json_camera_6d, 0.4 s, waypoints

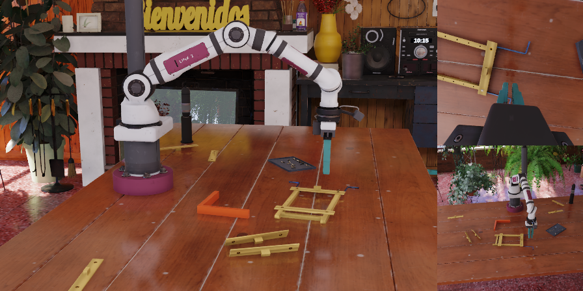R 299 65 1716, 0 98 21, 17 -21 96, 8. Camera 514, -1 -97 -23
{"arm": {"position": [0.299, 0.065, 1.716], "rotation": [-0.986, -0.039, 0.161, 0.166, -0.211, 0.963], "gripper": 0.008}}

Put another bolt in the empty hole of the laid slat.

{"arm": {"position": [0.262, 0.033, 1.851], "rotation": [-0.953, -0.013, -0.301, -0.293, -0.198, 0.936], "gripper": 0.009}}
